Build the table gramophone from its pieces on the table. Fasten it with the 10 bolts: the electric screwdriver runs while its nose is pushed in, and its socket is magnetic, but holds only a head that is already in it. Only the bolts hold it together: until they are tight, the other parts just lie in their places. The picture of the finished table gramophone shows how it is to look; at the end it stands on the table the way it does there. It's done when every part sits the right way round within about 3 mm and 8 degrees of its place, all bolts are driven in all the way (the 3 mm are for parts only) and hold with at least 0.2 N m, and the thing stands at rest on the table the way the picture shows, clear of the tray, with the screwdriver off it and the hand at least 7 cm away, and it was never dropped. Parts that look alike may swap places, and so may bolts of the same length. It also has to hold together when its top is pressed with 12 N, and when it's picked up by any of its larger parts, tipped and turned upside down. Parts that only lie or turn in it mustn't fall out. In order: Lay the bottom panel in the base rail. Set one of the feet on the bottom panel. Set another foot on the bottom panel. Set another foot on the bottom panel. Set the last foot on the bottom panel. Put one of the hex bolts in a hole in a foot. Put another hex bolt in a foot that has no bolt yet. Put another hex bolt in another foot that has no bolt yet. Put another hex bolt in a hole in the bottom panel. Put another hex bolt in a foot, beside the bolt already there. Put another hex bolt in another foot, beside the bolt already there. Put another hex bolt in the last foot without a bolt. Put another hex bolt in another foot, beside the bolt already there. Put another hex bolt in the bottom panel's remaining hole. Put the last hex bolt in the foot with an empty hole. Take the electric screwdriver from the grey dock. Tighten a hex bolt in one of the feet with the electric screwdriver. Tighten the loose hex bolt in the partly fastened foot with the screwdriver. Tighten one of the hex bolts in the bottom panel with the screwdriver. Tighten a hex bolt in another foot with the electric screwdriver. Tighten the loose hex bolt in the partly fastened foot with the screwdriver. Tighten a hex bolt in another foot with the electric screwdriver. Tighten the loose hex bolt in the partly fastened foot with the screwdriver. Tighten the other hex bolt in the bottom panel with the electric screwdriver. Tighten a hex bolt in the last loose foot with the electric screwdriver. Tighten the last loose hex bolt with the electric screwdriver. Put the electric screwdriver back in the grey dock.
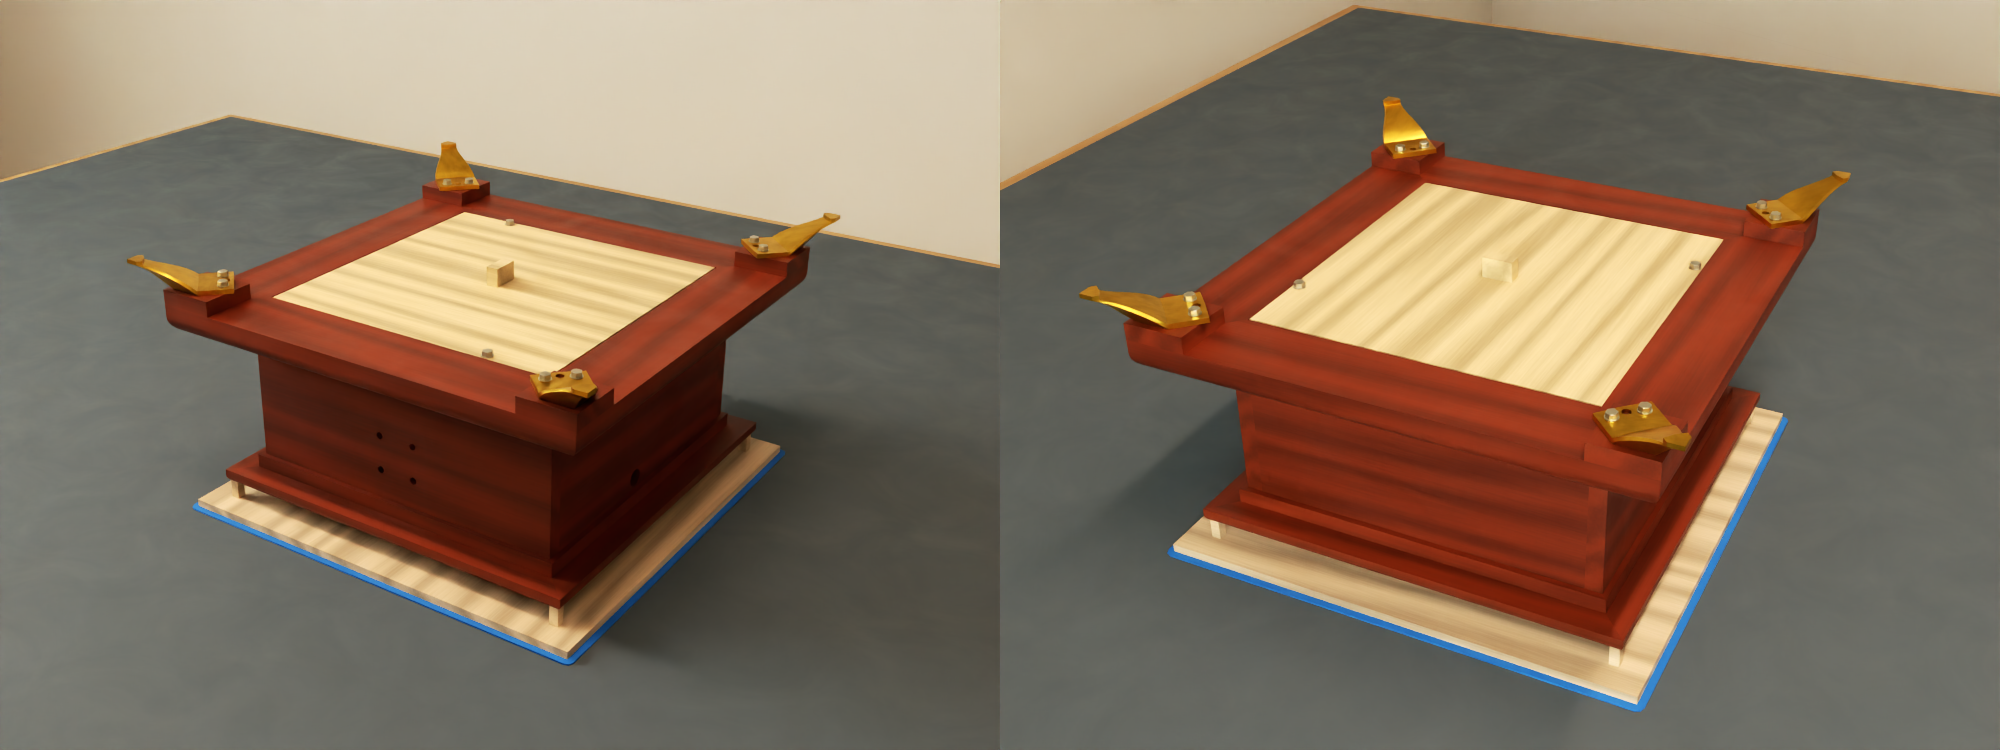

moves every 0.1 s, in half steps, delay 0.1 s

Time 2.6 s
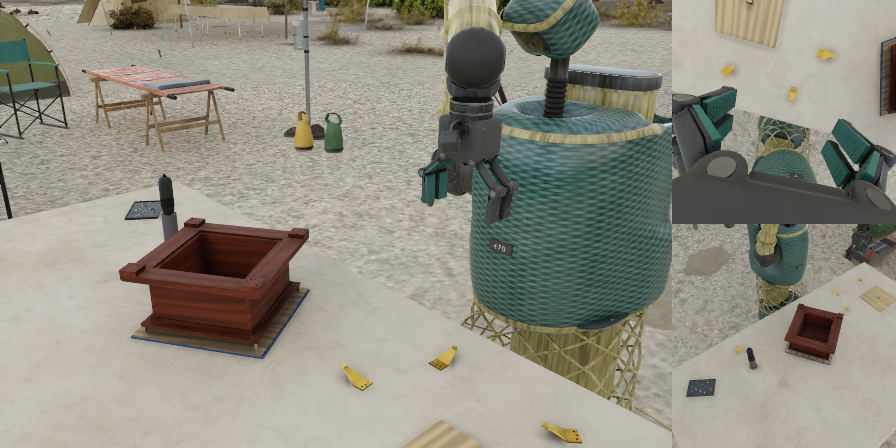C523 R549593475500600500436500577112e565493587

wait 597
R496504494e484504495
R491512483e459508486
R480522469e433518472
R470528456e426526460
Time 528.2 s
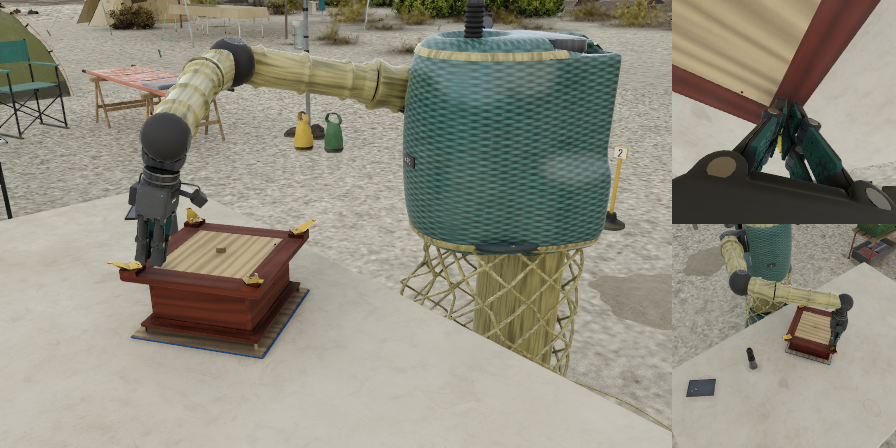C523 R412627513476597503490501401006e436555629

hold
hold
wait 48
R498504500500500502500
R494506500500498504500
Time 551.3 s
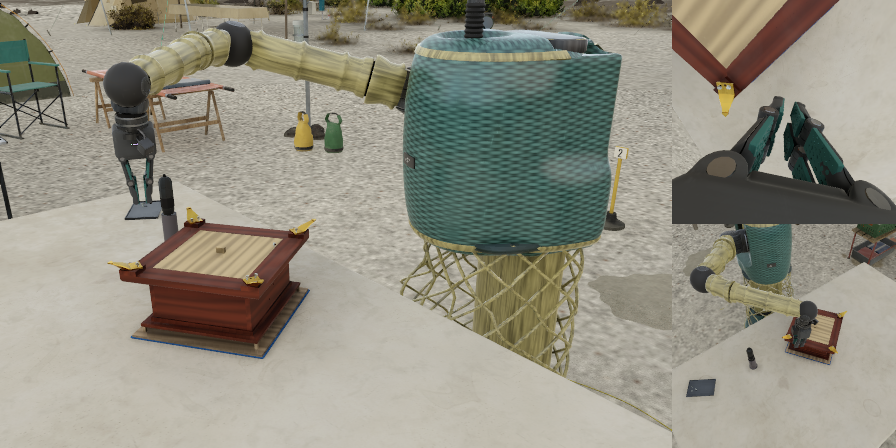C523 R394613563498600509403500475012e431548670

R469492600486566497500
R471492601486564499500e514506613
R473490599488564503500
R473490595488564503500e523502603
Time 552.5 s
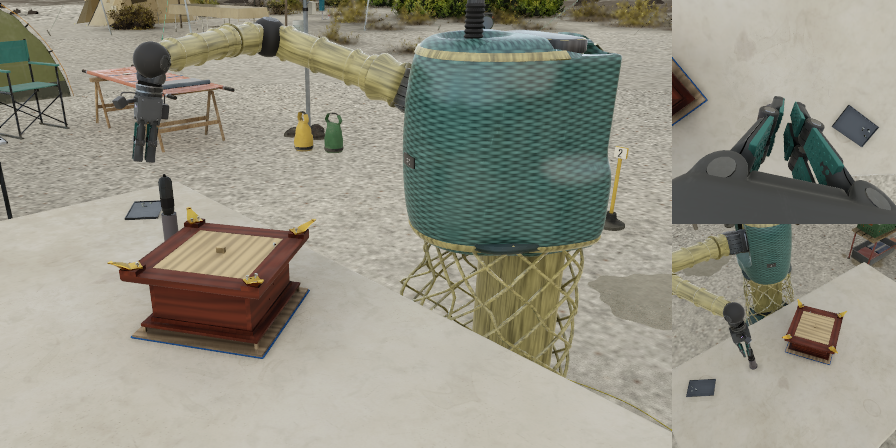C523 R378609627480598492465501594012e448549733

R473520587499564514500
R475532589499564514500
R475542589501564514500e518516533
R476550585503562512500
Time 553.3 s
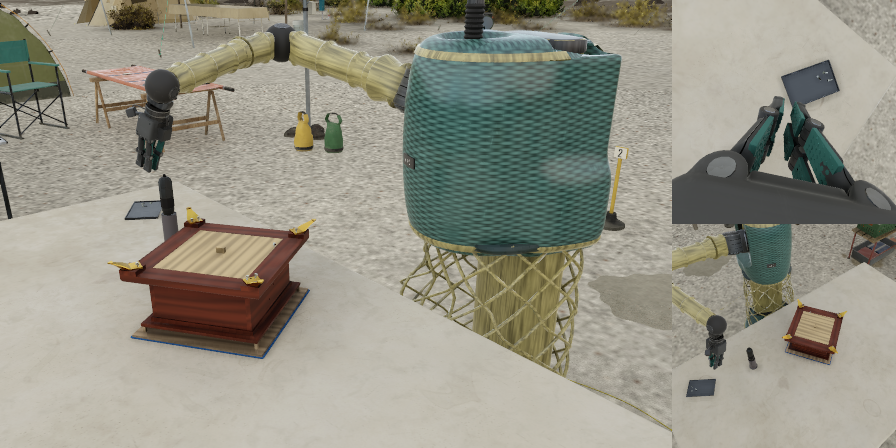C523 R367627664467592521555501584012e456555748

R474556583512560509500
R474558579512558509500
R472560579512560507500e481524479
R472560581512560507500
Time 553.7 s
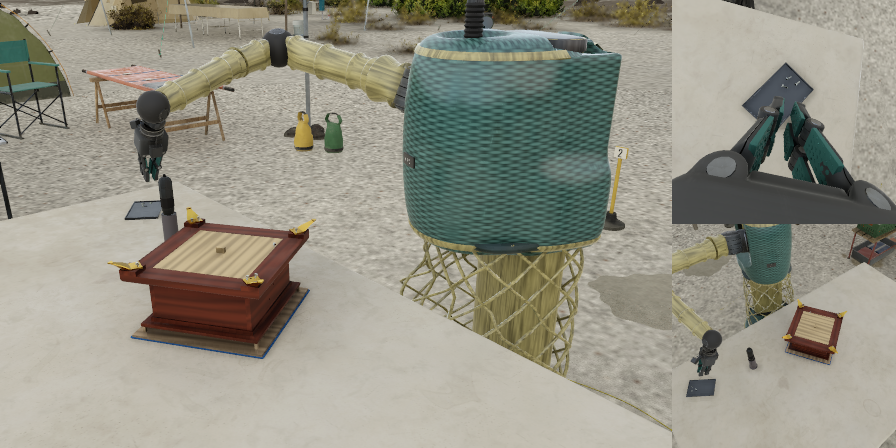C523 R361639682475588541586501552012e454559746

R470560581514558505500
R470556577514556503500e470530462
R475550565512550503500
R481546553510540501500
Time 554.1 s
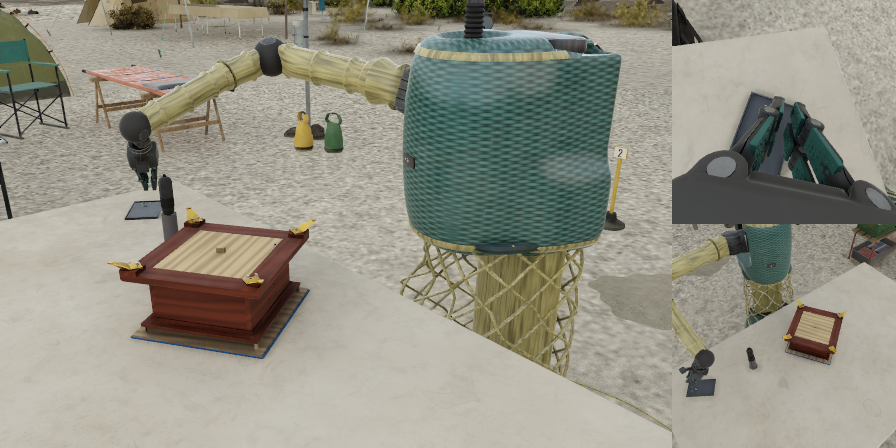C523 R355652700494583555599500511012e449565740

R488538533506526500500
R493532516504514500500
R498518506502506500500
hold
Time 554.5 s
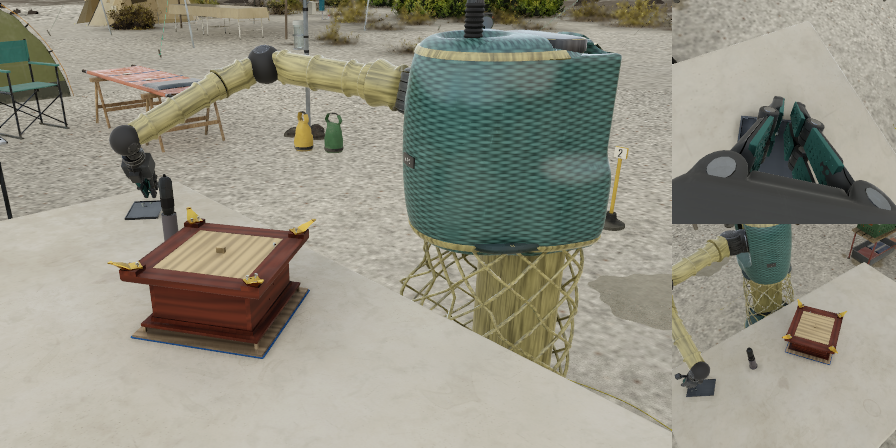C523 R353660707504581559600500493012e445569735

hold
hold
hold
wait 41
R500498498502500500500
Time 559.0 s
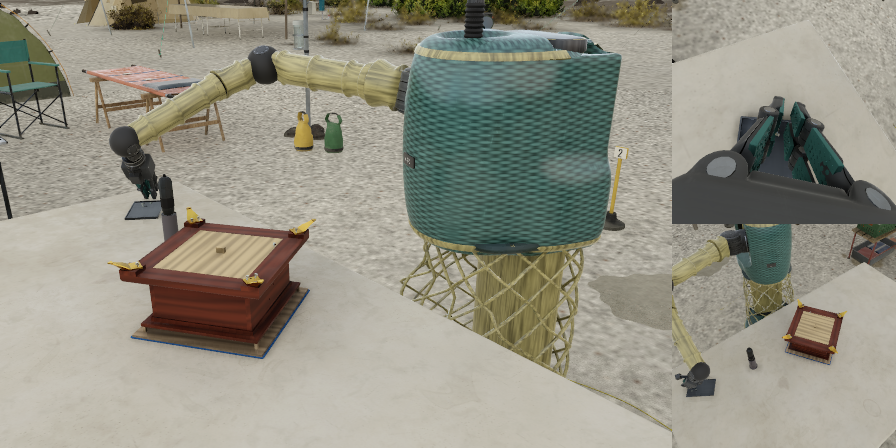C523 R353660707504581559600500493012e444570734

R500500496512500501500
R500504492524498499500e480508463
R501506490532498498500
R500506492534498500500
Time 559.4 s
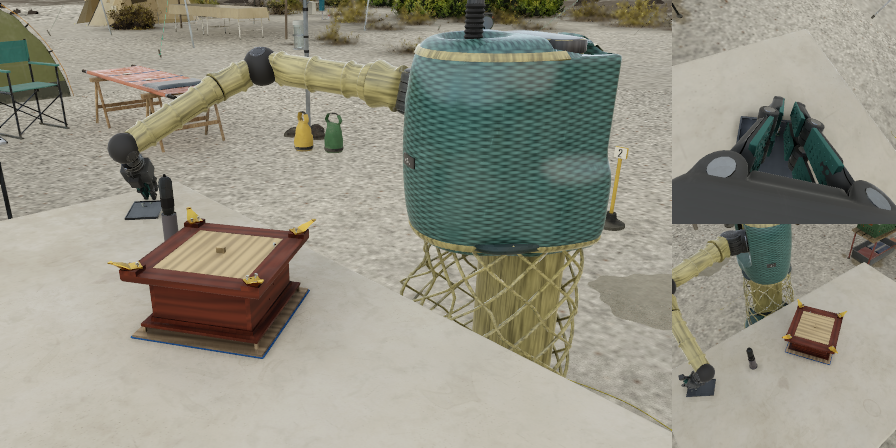C523 R353661706504573568600500494012e442570730

R498502494534498500500
R500504492532498500500
R500508492522498499500
R500510498e493514486
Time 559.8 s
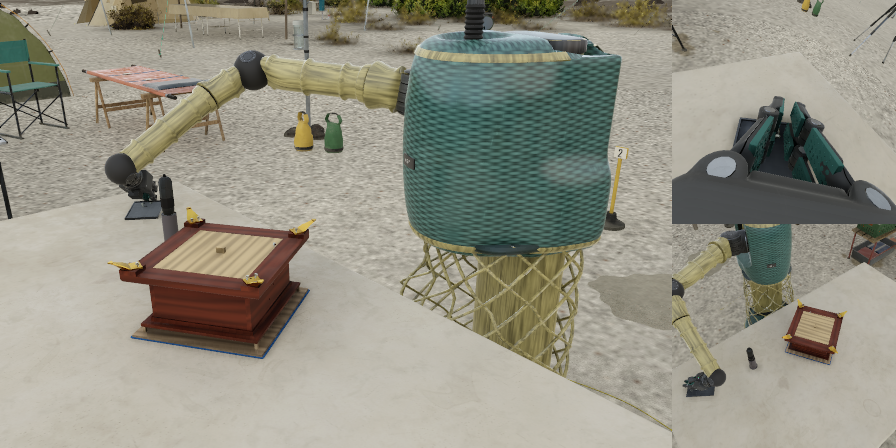C523 R352662704504556583600501495012e437572719

R502508500
R502506500
hold
R500502498500500500494
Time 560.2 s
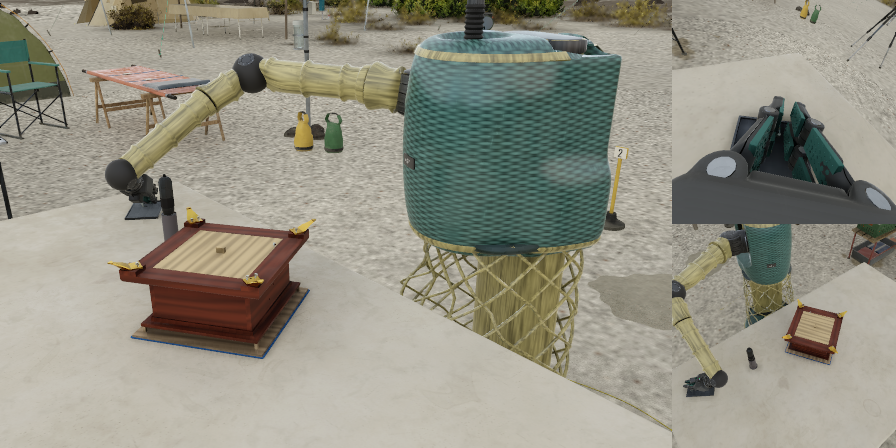C523 R353664705504554584600500495012e436574717

R500502498500500500488
R500502498
hold
hold
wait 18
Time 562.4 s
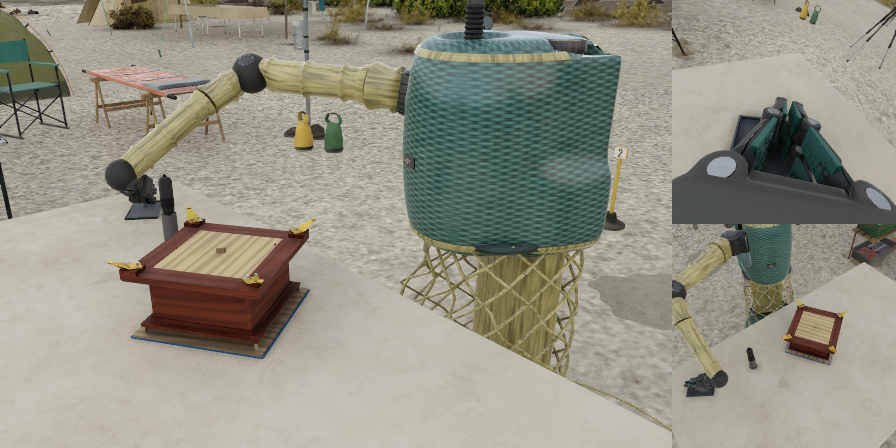C523 R352664705504554584600500495006e436574717

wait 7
R502490498
R502474498498500500500
R506458492e506460504
R515448483496498500500e506446502
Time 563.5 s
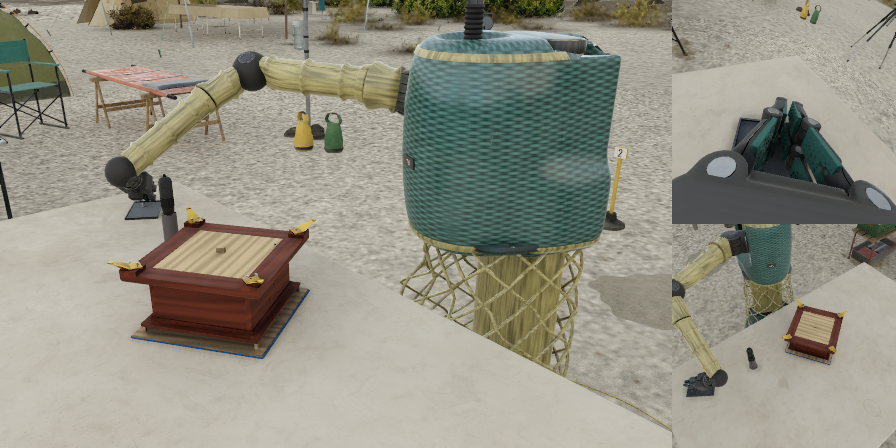C523 R353661704504554584600500495006e436572717

R519442473496494500500e508430498
R524438469494494500500
R532430460492492500500e518424505
R542426454490490499500e524416505
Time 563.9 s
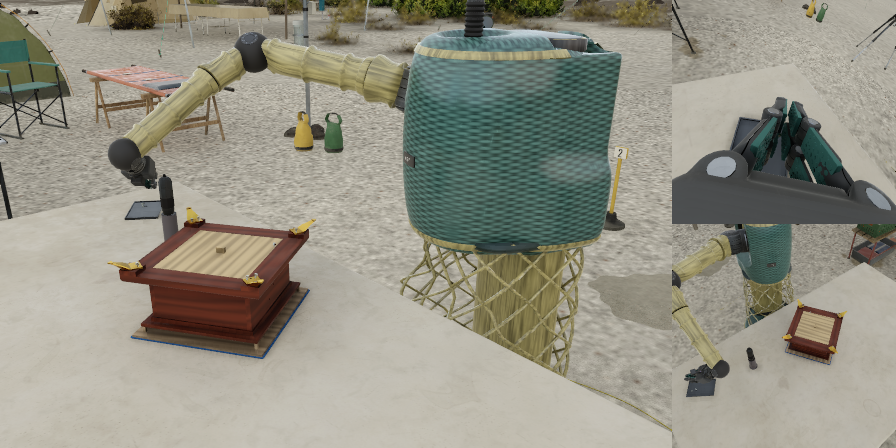C523 R357648698500557582600501500006e438559718

R547420446490490499500
R549420444490490497500e526418501
R549426442490488497500
R549430438488488497500
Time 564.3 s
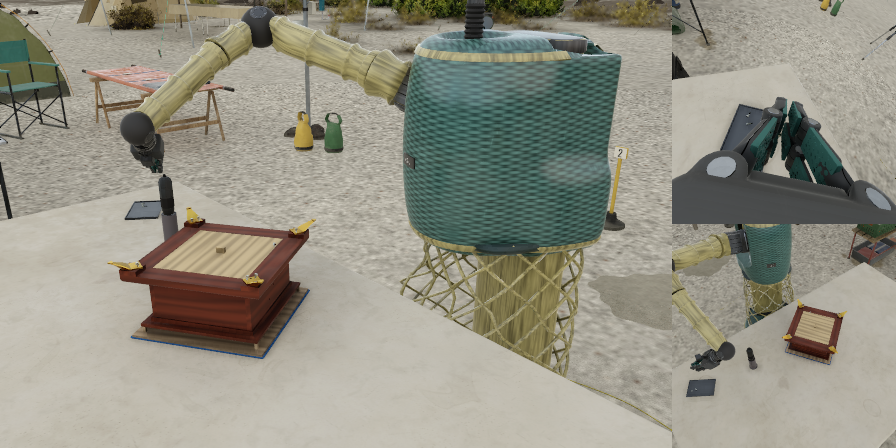C523 R367632687492563577600501509006e444541720

R553442437488486497500
R556452433486484495500e521466513
R560466429486484495500
R564476425486484495500e514482509
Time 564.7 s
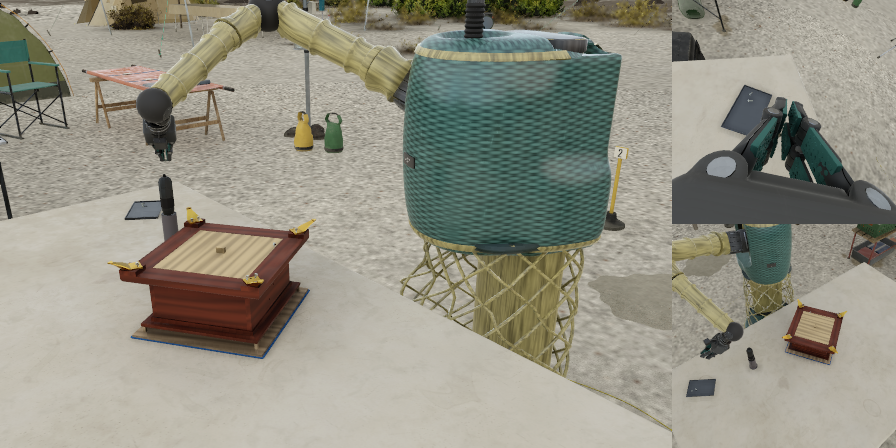C523 R378620673485570569598501521006e449530722

R568482423486484495500
R568488423484484493500e506490502
R566490423484482493500
R566490423484482493500e502492496
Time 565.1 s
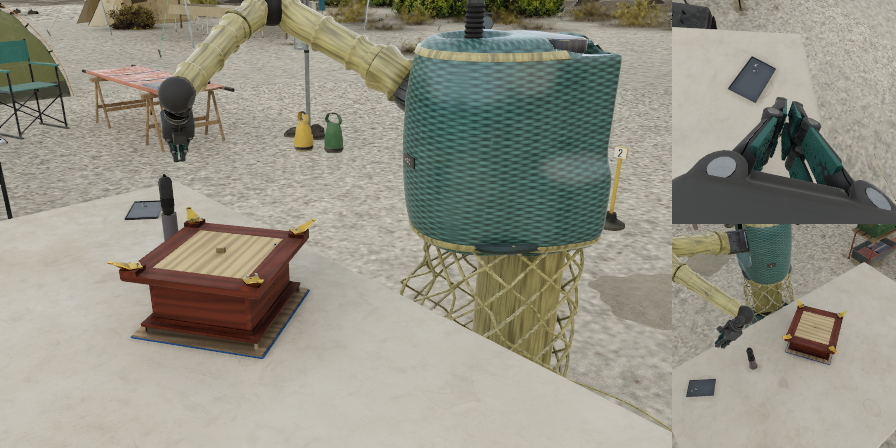C523 R392616657479578559594501533006e452526723

R566492423486482493500
R566496423486482491500e497496488
R564498421484482491500
R562500419484482491500e493498480
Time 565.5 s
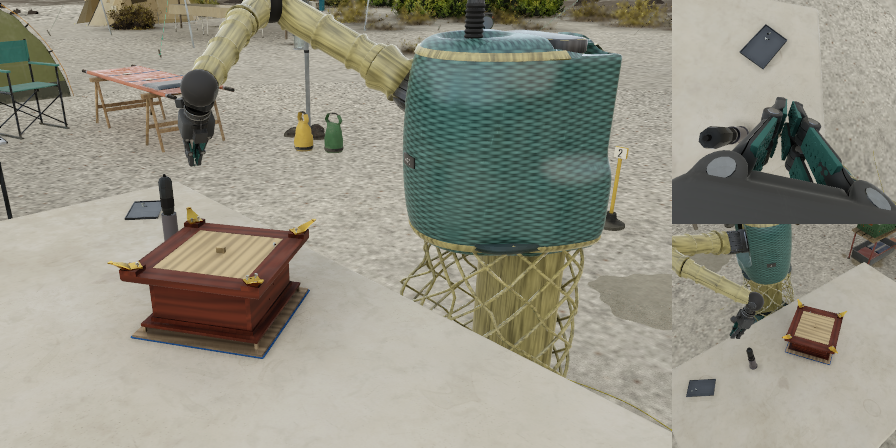C523 R406615640475584548589500546006e452524721

R560500419486482491500
R562502421486482491500e487500473
R562500421486482491500
R564504421487482489500e486502467
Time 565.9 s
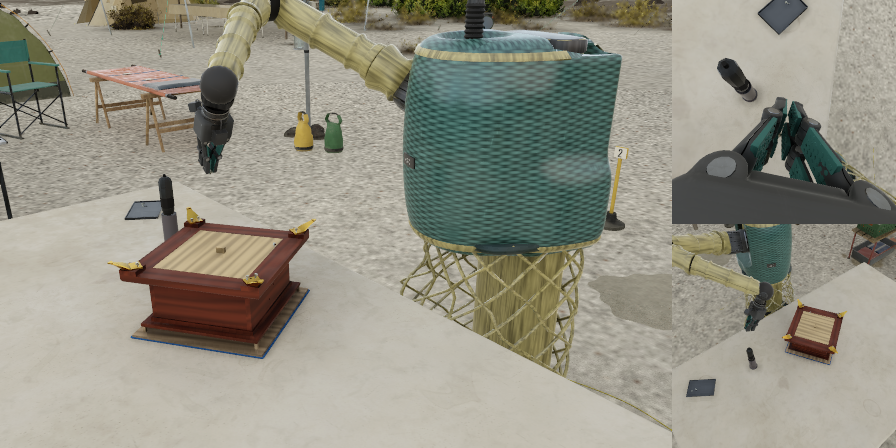C523 R419615623474590536582501557006e450522715

R564504419487480489500
R564504419487480487500e486504461
R562502419487482487500e484506459
R562504423489482487500e482508457
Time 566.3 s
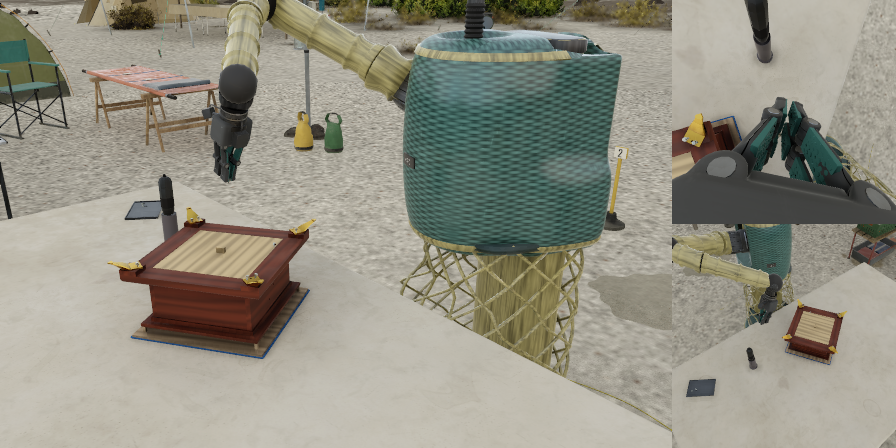C523 R433616606477594524573500568006e447522707

R564502423489482487500
R568498421489482487500e487506451
R568498419489482487500
R564502419489480487500e483514443
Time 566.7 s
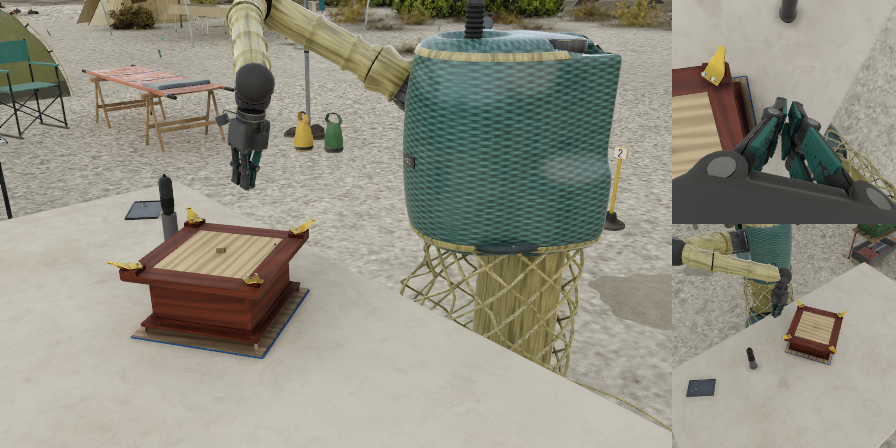C523 R447616590482597514563500577006e444522696

R562502419491480485500
R562502419491482485500e483518439
R562506421491482485500
R558512425491482487500e485524439
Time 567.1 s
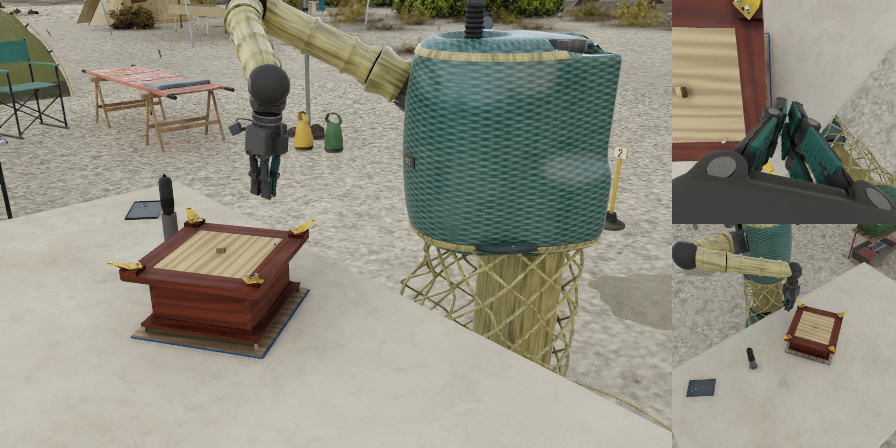C523 R460616573490599506552500585006e441524683

R545522438493486490500
R532534454494490492500e484534457
R519536473496494494500
R507534490
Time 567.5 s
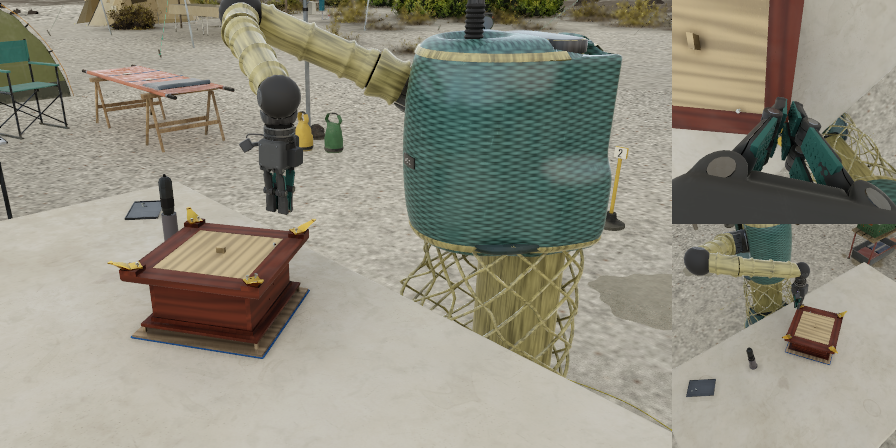C523 R468622561496600502544500590006e438529671

R502520498
hold
hold
R500500500
hold
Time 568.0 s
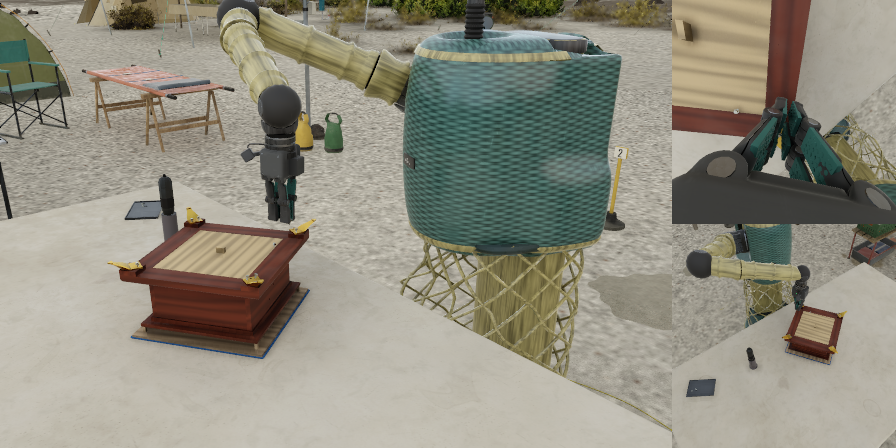C523 R469625560497600501543501590006e437532669

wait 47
R504502498498498502500
R508506498
R508508498498498502500
R506506498
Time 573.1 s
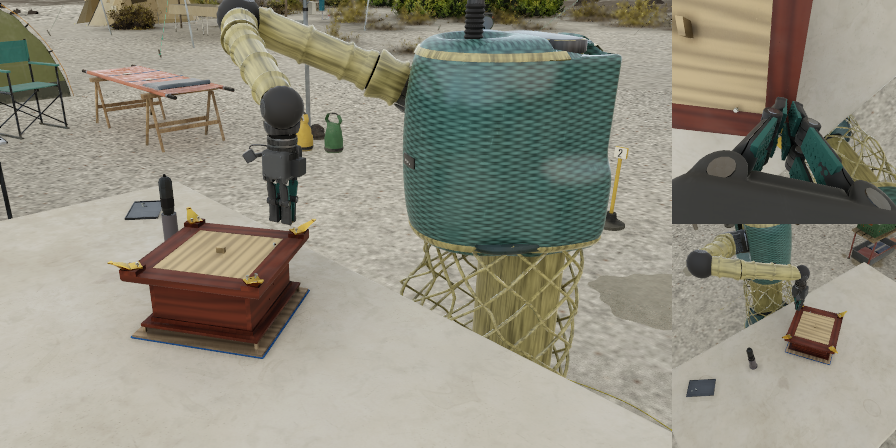C523 R470626560496600500543502590006e437531669

R504506498
hold
R502504498
R500504500
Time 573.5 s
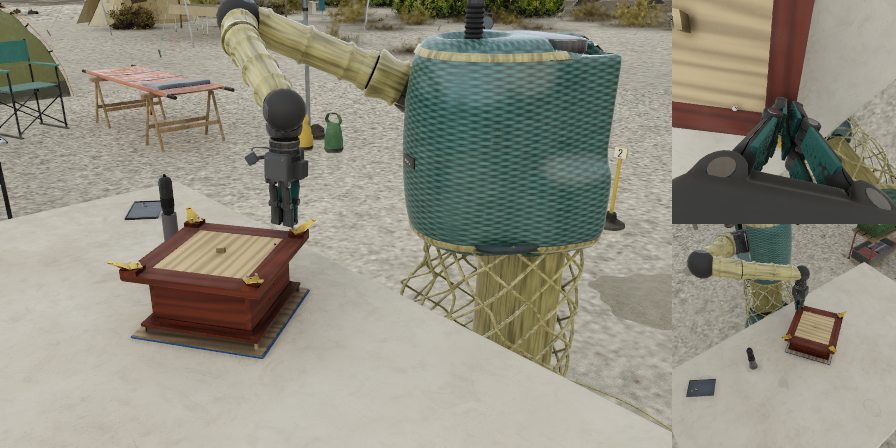C523 R470627560496600499542502591006e437532668

R500504500
R502502500e496506502
R502502500496500494500
R498504500491500483500
